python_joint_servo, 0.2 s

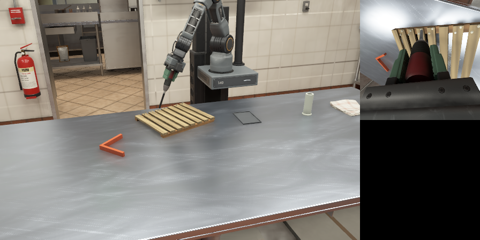R joints 52 18 121 -40 25 -37, 293 -385 187, 1 -44 -90, -33 84 -42, 35. Torso joints 496. Base. Camera 1879 -715 638, -89 22 -40, 24 97 -2
arm.servo_j([0.913, 0.320, 2.107, -0.699, 0.440, -0.652])
arm.gripper.move(0.035)
torso.move(0.496)
base.move(0.000, 0.000, 0.000)

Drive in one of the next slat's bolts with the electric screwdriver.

arm.servo_j([0.930, 0.334, 2.013, -0.515, 0.536, -0.860])
arm.gripper.move(0.026)
base.move(0.000, 0.000, 0.001)
